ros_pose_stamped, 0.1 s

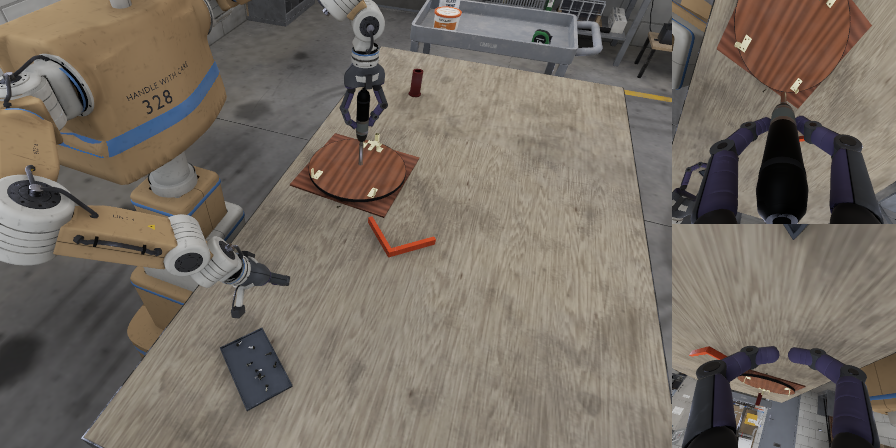R 422 -216 60, 10 53 -84, -97 -12 -19, 9, tips 0 -13 130, 0 12 130. L 492 170 255, 2 -1 -100, 82 58 1, 24, tips 0 19 146, 0 -21 146. Base. Camera 761 -697 824, -25 65 -71, 93 37 1
right_pose: {position: {x: 0.4221, y: -0.2159, z: 0.0599}, orientation: {x: -0.734, y: 0.617, z: 0.139, w: 0.247}}
right_gripper: {position: 0.0086}
right_thumb: {thumb_x: 0.0000, thumb_y: -0.0132, thumb_z: 0.1299}
right_index: {index_x: 0.0000, index_y: 0.0120, index_z: 0.1304}
left_pose: {position: {x: 0.4915, y: 0.1703, z: 0.2548}, orientation: {x: 0.461, y: 0.887, z: 0.002, w: 0.012}}
left_gripper: {position: 0.0237}
left_thumb: {thumb_x: 0.0000, thumb_y: 0.0195, thumb_z: 0.1455}
left_index: {index_x: 0.0000, index_y: -0.0209, index_z: 0.1462}
base: {forward: 0.0000, left: 0.0000, turn_left: 0.000}

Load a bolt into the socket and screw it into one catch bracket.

right_pose: {position: {x: 0.4254, y: -0.2454, z: 0.0523}, orientation: {x: -0.843, y: 0.487, z: 0.062, w: 0.219}}
right_gripper: {position: 0.0084}
right_thumb: {thumb_x: 0.0000, thumb_y: -0.0133, thumb_z: 0.1299}
right_index: {index_x: 0.0000, index_y: 0.0120, index_z: 0.1302}
left_pose: {position: {x: 0.4917, y: 0.1701, z: 0.2566}, orientation: {x: 0.461, y: 0.887, z: 0.001, w: 0.014}}
left_gripper: {position: 0.0093}
left_thumb: {thumb_x: 0.0000, thumb_y: -0.0043, thumb_z: 0.1346}
left_index: {index_x: 0.0000, index_y: 0.0148, index_z: 0.1283}
